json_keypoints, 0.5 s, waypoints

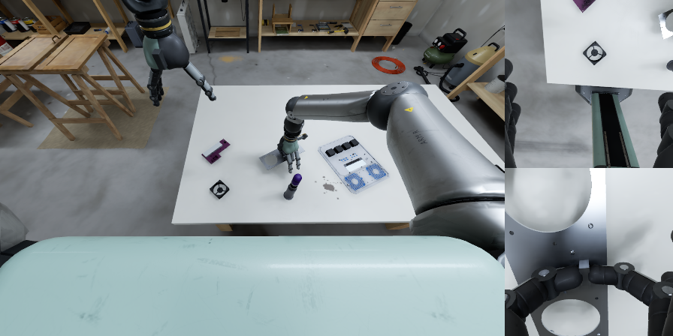R 590 -167 57, -4 -2 -100, -87 -49 5, 2, tips 0 -14 129, 23 79 145, 0 6 130, -23 78 145. L 528 188 467, 0 0 -100, 0 -100 0, 126, tips 0 76 145, 23 -74 147, 0 -74 147, -23 -74 147. Base. Head 0 60. Camera 123 0 771, 49 0 -87, 0 -100 0
{"right": {"points": [595.5, -164.8, 176.7, 600.1, -161.2, 56.3, 580.5, -172.2, 57.3], "thumb": [0.0, -14.0, 128.9], "index": [23.0, 78.5, 145.2], "middle": [0.0, 6.2, 130.2], "ring": [-23.0, 77.5, 144.9]}, "left": {"points": [528.1, 187.5, 587.1, 527.8, 114.7, 466.9, 527.7, 260.8, 467.2], "thumb": [0.0, 75.7, 144.9], "index": [23.0, -74.1, 146.5], "middle": [0.0, -74.1, 146.5], "ring": [-23.0, -74.1, 146.5]}, "base": [0.0, 0.0, 0.000], "head": [-0.002, 1.049]}

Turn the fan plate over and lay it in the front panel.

{"right": {"points": [547.9, -356.5, 189.5, 551.6, -353.7, 69.1, 533.7, -362.9, 70.1], "thumb": [0.0, -7.0, 125.5], "index": [23.0, 78.9, 145.0], "middle": [0.0, -4.9, 122.8], "ring": [-23.0, 77.9, 144.8]}, "left": {"points": [528.0, 186.7, 587.3, 527.7, 113.9, 467.1, 527.6, 260.0, 467.5]}}
